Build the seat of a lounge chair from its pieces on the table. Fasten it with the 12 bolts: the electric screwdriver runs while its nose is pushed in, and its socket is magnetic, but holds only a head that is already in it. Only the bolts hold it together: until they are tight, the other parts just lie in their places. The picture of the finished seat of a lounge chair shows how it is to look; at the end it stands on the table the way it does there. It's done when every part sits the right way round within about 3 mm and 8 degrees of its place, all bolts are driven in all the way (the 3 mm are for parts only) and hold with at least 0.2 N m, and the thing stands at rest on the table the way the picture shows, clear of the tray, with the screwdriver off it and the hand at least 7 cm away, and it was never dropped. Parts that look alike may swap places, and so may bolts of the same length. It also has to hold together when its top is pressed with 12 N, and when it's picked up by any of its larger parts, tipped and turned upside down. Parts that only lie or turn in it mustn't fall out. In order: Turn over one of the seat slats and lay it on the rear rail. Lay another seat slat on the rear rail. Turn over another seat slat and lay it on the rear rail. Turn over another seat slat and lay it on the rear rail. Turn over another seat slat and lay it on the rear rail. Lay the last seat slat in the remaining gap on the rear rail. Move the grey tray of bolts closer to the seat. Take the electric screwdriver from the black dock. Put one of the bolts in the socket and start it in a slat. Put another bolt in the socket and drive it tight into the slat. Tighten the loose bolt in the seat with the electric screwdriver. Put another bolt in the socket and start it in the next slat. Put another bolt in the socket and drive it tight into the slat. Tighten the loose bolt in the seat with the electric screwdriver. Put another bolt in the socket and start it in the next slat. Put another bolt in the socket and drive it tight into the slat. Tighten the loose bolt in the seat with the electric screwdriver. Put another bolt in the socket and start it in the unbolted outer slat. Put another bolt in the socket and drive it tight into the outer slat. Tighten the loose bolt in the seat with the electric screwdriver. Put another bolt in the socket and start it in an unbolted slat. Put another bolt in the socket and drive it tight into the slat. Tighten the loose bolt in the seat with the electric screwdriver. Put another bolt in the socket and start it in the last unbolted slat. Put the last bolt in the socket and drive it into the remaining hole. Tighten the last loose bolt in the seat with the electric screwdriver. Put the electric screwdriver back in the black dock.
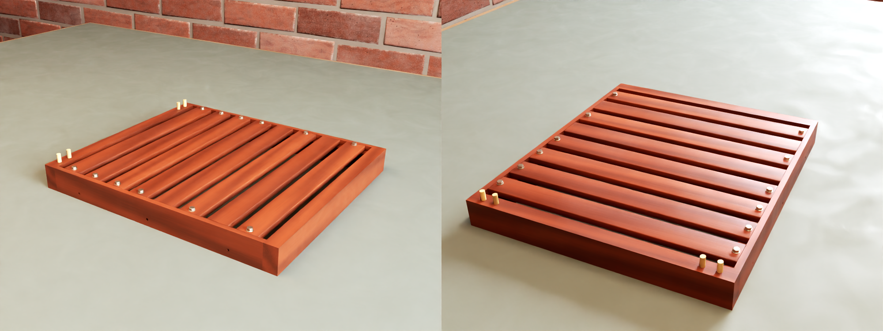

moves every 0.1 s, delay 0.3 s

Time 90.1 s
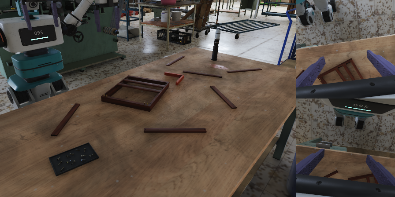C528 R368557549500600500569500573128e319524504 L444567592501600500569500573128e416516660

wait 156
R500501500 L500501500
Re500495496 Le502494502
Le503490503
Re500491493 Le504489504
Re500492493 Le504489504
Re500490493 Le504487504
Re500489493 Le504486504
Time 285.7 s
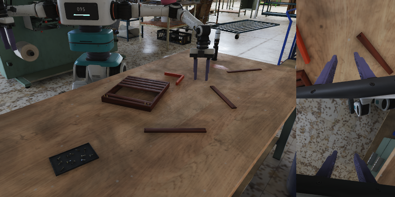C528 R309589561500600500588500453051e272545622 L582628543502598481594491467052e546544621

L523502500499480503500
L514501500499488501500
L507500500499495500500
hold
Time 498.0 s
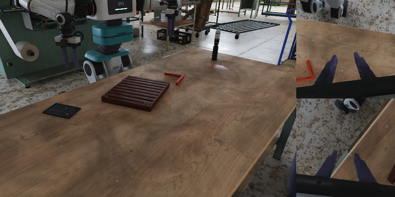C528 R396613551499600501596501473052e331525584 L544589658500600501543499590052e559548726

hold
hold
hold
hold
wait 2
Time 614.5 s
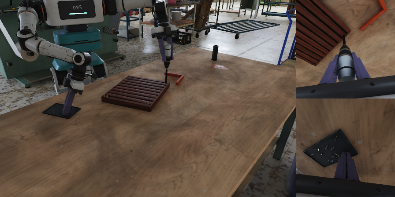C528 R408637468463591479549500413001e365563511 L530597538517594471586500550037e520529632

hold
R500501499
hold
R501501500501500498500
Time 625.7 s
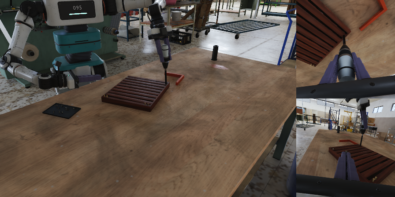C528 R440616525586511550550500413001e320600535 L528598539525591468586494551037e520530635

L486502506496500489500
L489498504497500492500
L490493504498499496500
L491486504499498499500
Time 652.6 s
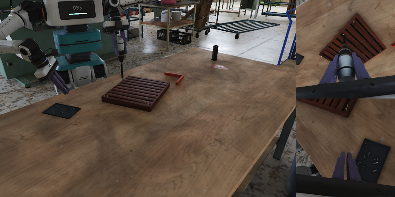C528 R401625496536591519491524403007e309569514 L468591544517594471586500550037e513518612

R480508486494510515500
R484509489495507512500
R489509493496505509500
R494508496497503505500
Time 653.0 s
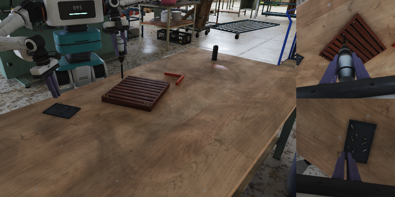C528 R391627489511599506469509405007e314565511 L468592544517594471586500550037e513518612

R498507498
hold
hold
R500500501
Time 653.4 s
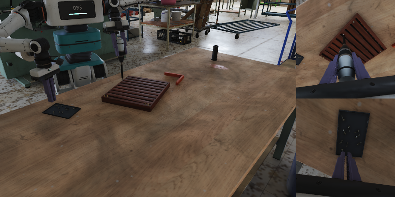C528 R387631486500600500462500407007e317566510 L468592544517594471586500550037e513518612

hold
hold
hold
hold
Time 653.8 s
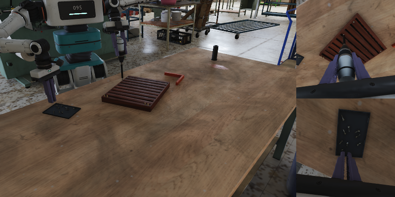C528 R387632486500600500462500407007e317566510 L468592544517594471586500550037e513518612

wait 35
R500500500500500500504
L500500501
L499502503
L498504504
R500500500500500501500 L498505504
R501501499502501504500 L499505502
R503503498504501508500 L500505501
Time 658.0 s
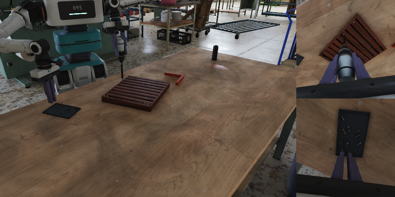C528 R387632486500600500462500407011e316566510 L468592545517594471586500550037e513519612

R504503498505500512500 L500505500
R504503499506500515500 L500504500
R505503499507500516500 L500503500
R505504498507500516500e549492496 L500503500
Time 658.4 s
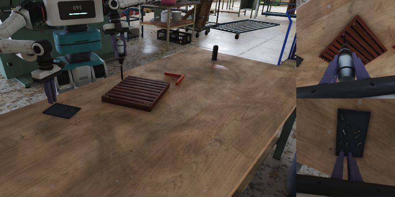C528 R388632486494600503462500408011e322566509 L467595546518594471586500550037e513520612

R505504498505500514500
R504504498503500511500e534493501 L499500501
R502506499501500506500
R501507499500500502500e509497500
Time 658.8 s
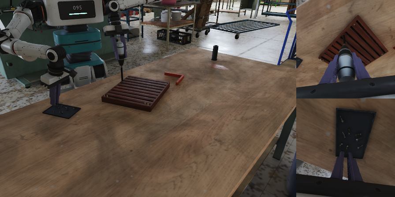C528 R390634485471595513461501408011e342565507 L467597546517594471586500550037e513521612

R500507499
R500504499 L500500500
R500503500
hold
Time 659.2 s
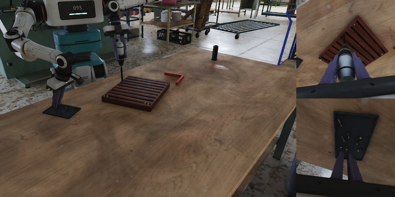C528 R391636484461590517461500408011e352563507 L467597546518594471586499550037e513521612

hold
R500500500500500500489
hold
hold
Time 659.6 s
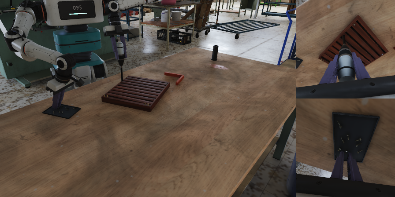C528 R391638484461591516461500408011e352563507 L467597546518594471586500550037e513521612

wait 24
R500499500
R500495500 L500501500
R500492500 L500503500
R499494498 L500505500
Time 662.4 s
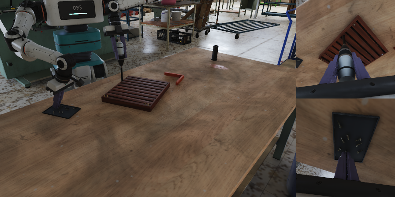C528 R391638484461591516461500408001e352563507 L467597546518594471586500550037e513521612

R498498496 L500506500
R498501495
R499502496 L500505500
R499503498
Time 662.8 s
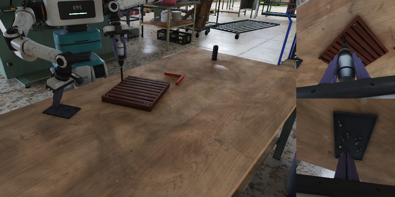C528 R391636484461591516461500408001e352562507 L467597546518594471586499550037e513521612

R500504499
R500505500
R500505500500500500515
R500503500500500500506
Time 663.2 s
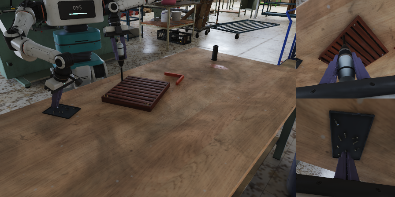C528 R390636482461591516461500408001e352562507 L467598546518594471586499550037e513522611

hold
hold
R501500499500500499500
R501501499499500497500 L500503500
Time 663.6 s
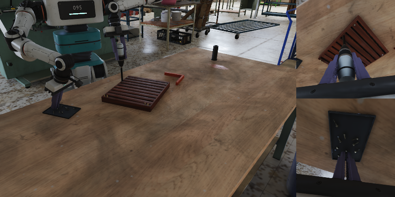C528 R390638482461591516461500408016e352563507 L467598546518594471586499550037e513522611

R500501499497500493500
R500501500495500489500
R500501500494501486500
R501502500494501484500 L500502500
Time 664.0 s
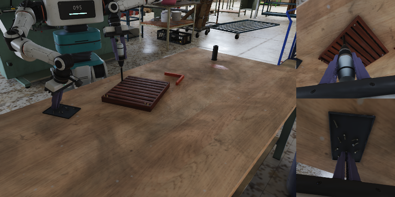C528 R390638482462591516461500408005e351563507 L467598546518594471586499550037e513522611

R500503499494500484500 L500500500
R501502499494500485500 L500499500
R501501500495500487500 L500499500
R501500500497500492500 L500499500
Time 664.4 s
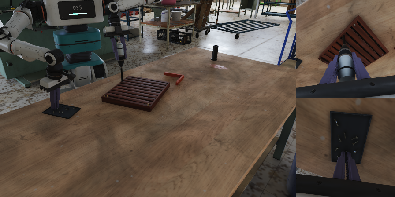C528 R390639482482598507461500408005e335563506 L467598546518594471586499550037e513522611

R502500499
R503501499
R503501499
R502501499
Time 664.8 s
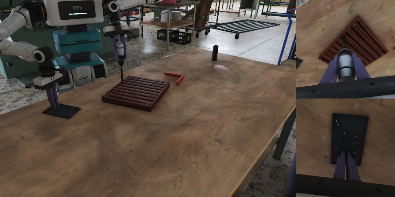C528 R391639482500600500461500408005e321564508 L467598546518594471586499550037e513521611

hold
R501501500
R501501500500500500495
hold
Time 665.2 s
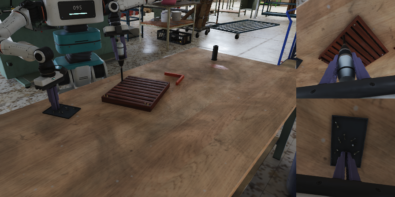C528 R392639481500600500461500408005e322564508 L467598546518594471586499550037e513521612

R500500500
hold
hold
hold
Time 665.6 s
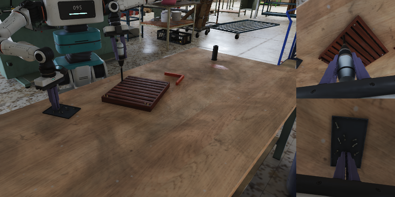C528 R392640481500600500461500408002e323564508 L467598546518594471586499550037e513521611

hold
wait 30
R500498500 L499499500
R500495500 L498499499501500499500
R501491501501499499500 L496499497503500497500
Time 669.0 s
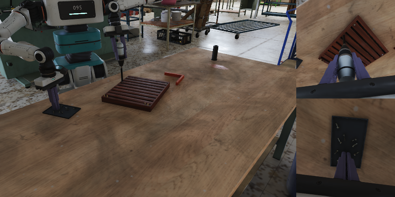C528 R392640481500600500461500408001e323564508 L467598546518594471586499550037e513521611

R503489503502497497500 L495500496504500496500
R507488507503495494500 L494500495504500495500e486491478
R511487511504494490500 L493501494505500494500
R516489514506492486500 L491501492507500493500
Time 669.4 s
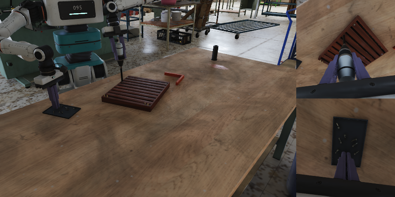C528 R393637482501600501462501408001e322563508 L466598545520594474586495550037e512521608

R519491518507489483500 L489502491508500491500
R520492520507488481500 L488502491507500491500
R521492520506488480500 L489503492507500491500
R522493520506488480500 L490502492507501493500
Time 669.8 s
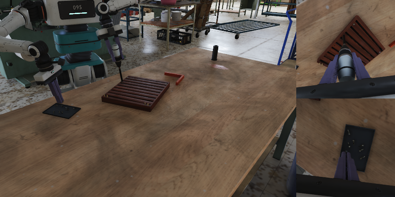C528 R398632487517598509474514405001e318563509 L463598542530594482585482549037e504517597

R521493519505488479500 L491501493506501494500
R521492520504489478500 L492499494504500495500
R520490521504490478500 L493496495503500496500
R520490520503490478500 L495493496502500497500
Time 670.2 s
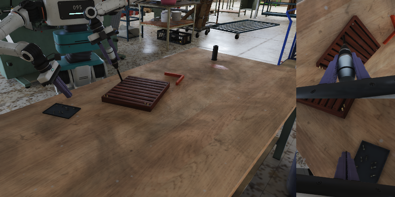C528 R408629496542588524498527404001e312566512 L458600538542591493582466546037e492517583

R520491519502491477500 L496490496500500499500
R520490519502492477500 L495486495498500502500
R520489519501493477500 L493483494496500504500
R520489519500494477500 L491479492495500505500
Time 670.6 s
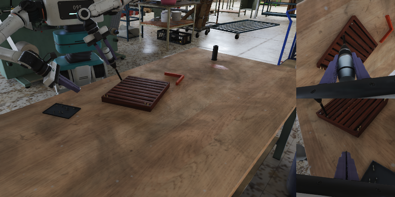C528 R415625504561571535520529406001e308571516 L456598536547588497580460544037e484517578

R519490519500494476500 L489476491494500507500
R518490518500495476500 L488474490493500509500
R518490518499496478500 L487474489491500509500
R519492518499497482500 L487475489491500509500
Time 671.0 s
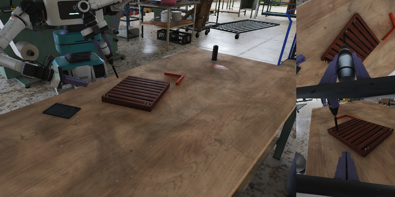C528 R425620513579542544540519410001e308580522 L452590533541591491582468547037e485514580

R519495517499498485500 L487479489492500510500
R518497514500499490500 L489483490493500509500
R515499510500500495500 L491486492494500507500
R511500507500500498500 L494490495496500505500
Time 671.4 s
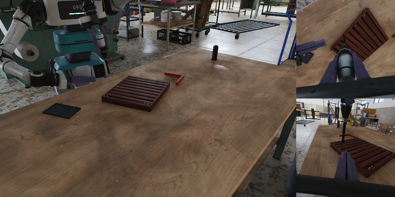C528 R433617521585517549549504413001e313591528 L446580528528594479586486550037e489510584

R507500505 L496494496497500503500
R504500502 L497498498498500502500
R501500500499500500500 L498500499
R500500500
